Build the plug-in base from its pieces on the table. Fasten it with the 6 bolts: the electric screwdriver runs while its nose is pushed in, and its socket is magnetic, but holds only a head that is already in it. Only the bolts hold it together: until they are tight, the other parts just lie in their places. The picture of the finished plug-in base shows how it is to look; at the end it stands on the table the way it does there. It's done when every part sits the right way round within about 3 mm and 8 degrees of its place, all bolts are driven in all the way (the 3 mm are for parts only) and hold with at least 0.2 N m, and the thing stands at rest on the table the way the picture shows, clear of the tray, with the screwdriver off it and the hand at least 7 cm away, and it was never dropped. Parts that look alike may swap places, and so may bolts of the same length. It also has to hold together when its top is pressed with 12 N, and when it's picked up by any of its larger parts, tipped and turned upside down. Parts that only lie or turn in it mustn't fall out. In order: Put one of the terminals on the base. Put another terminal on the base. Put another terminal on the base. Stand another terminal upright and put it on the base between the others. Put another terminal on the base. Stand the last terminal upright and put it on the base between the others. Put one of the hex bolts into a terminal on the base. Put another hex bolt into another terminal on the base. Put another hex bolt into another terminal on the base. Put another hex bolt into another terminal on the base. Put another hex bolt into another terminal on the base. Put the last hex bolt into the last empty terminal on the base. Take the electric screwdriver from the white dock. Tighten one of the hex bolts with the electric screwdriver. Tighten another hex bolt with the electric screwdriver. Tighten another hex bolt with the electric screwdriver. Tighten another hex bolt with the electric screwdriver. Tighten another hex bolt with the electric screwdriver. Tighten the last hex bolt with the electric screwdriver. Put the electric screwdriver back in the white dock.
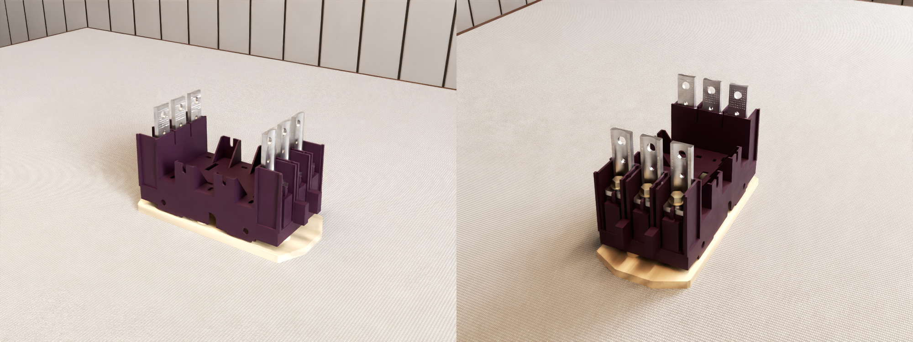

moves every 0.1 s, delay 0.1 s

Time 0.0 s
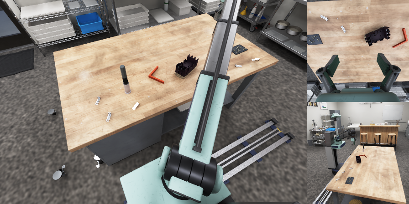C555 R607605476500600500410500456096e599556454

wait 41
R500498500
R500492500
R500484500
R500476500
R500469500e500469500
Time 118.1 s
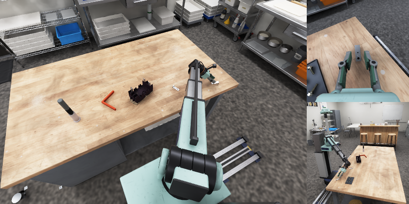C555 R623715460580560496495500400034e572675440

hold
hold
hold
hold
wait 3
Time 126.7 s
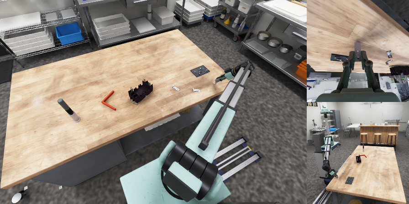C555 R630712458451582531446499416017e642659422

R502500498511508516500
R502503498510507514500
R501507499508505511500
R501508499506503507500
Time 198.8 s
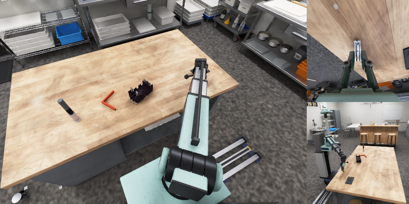C555 R589714440523597498504501600017e571654418

R497497501499500477500
R498497500499500476500
R498498500499500476500
R498498500499500476500
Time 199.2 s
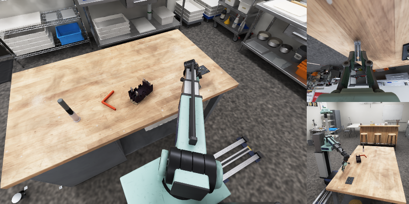C555 R588713440549587497504500600017e557657418

R498498500499500477500
R498499500499500479500
R498500500499500481500
R499501500499500485500
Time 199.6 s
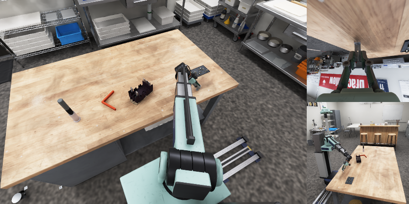C555 R587712440570571497504500600017e546664418

R499503500499500489500
R499504500
R500504500500500497500
R500503500
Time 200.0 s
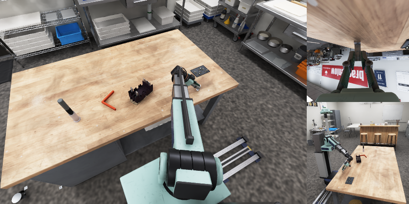C555 R587713440579562496504500600017e541670419

hold
hold
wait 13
R499501501
R499501501500501500500
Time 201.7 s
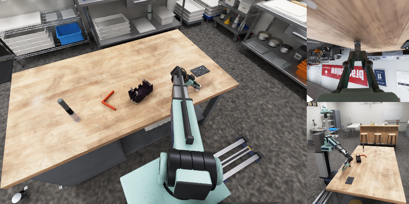C555 R587714440579561496504500600017e540671419

R499502501
R499502500
hold
R500501500500501500525
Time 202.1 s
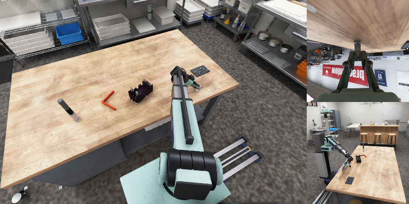C555 R587714441579561496505500600017e540672419

R500500500
hold
hold
R500500500500499501500
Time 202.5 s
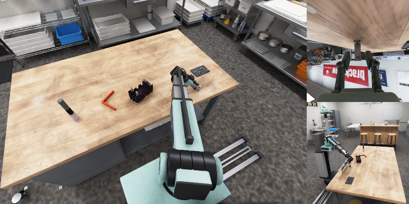C555 R587715441579561495506500600042e540672420

R500500500500497502500
R501500500500494503500
R501499499500491505500
R501499498500487507500
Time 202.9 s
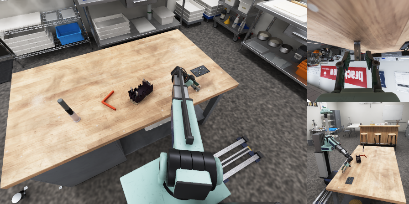C555 R587715441578563498502500600042e540671418

R502499498500484510500
R502499498499481511500
R502499499498480511500
R502498499497479511500
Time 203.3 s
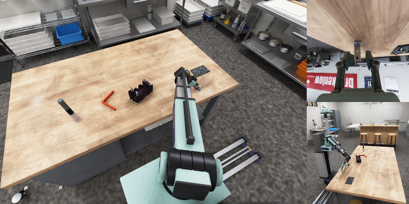C555 R587714440569572512483501598042e545667411

R502498499497480511500
R502498499497480511500
R502499499496480511500
R502499499495480511500
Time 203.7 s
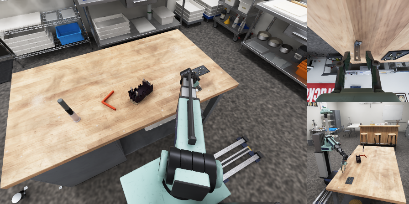C555 R588714440554580524459501591042e552662403

R503499499494480510500
R503499499494479510500
R503499500493479509500
R502500500493479509500
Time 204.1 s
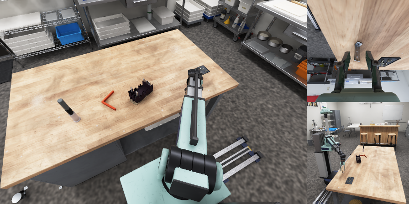C555 R589714439538588529438500579042e560658400

R502500500492480508500
R502500500491480508500
R502499500491480507500
R502499501490480507500
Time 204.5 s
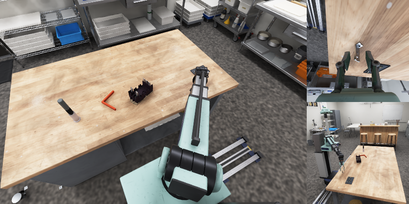C555 R590714439520594526419501559042e571654401

R502500501490480506500
R502500501490480506500
R502500501490480505500
R502499501489480504500
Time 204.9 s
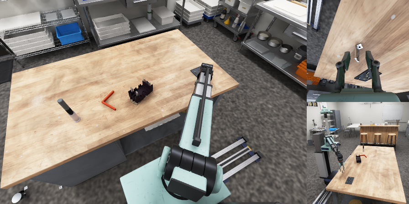C555 R590714440509598519409500541042e576653405

R501499502489480503500
R501500502489480503500
R501500501489482502500
R501501501491485502500
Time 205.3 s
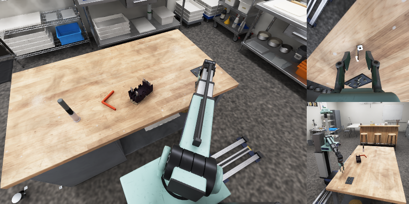C555 R591713440502600508402501518042e581652412

R501500500493489501500
R500500500496493501500
R500500500498496500500
hold
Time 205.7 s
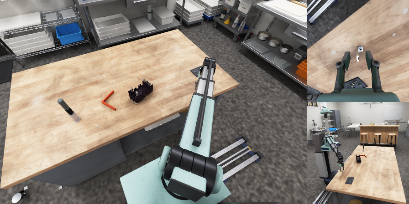C555 R591713440500600500400500505042e582652417

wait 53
R500499499
hold
hold
hold
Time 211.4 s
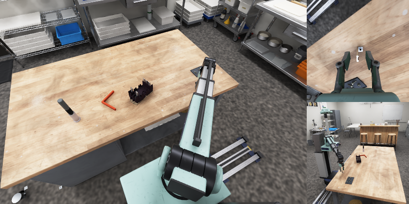C555 R591713440500600500400500504042e582652417

R501500500500500500460
R501500500500500500460
R500500500500500500460
R500500500500500500463
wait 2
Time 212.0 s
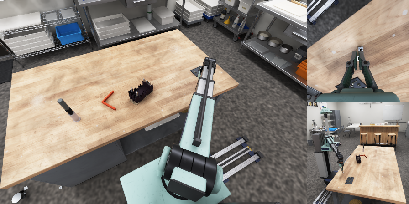C555 R591713440500600500400500504004e582652417

R500500500
R500498500
R498495500
R492490499500499500500
R484486497500497500500
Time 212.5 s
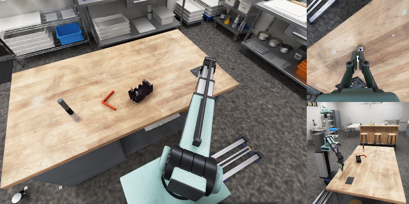C555 R590712440500600500400500504004e582651417

R472481494500494500500
R461477492500492500500
R451473491500490500500
R444471490500489500500
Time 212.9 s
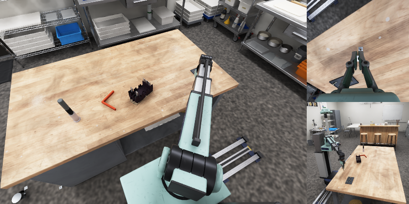C555 R578704438501600500400501496004e571644414

R441470489500488500500
R440471488500488501500
R440472489500488501500
R440472489499488501500
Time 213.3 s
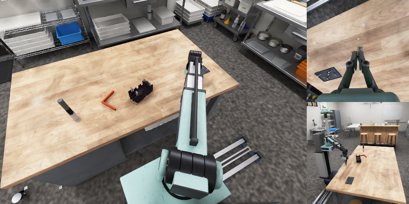C555 R560695434501600500401501483004e557637410

R440473489500488500500
R439472488500488500500
R439472488500489500500
R439472488500489501500
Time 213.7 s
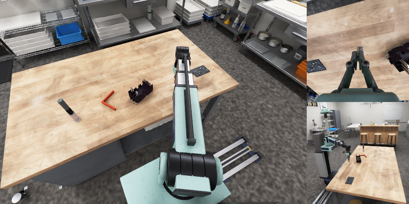C555 R540686430501600500405501469004e540629406

R440472489500488501500
R440472489500488501500
R439471489499488500500
R439471489499488500500
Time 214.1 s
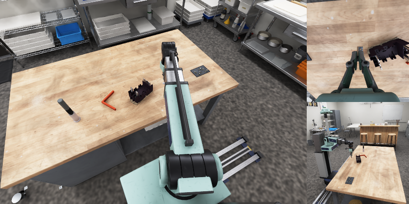C555 R519676426501600500410501456004e522621402

R439471489500488501500
R439471489500488501500
R440471489500488501500
R440471489500488500500
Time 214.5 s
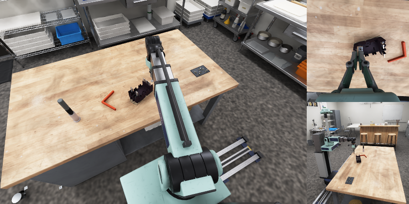C555 R497665422501600500417501444004e504612398

R440472489500488500500
R442475489500489501500
R448482489499490501500
R457492490499492501500
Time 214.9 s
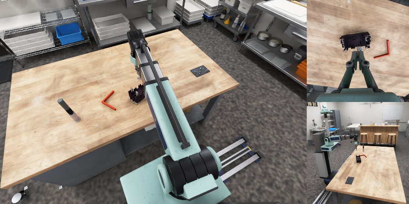C555 R475655418501600500427501432004e483603395

R468507493500494500500
R479520496500496500500
R490532499
R496540500
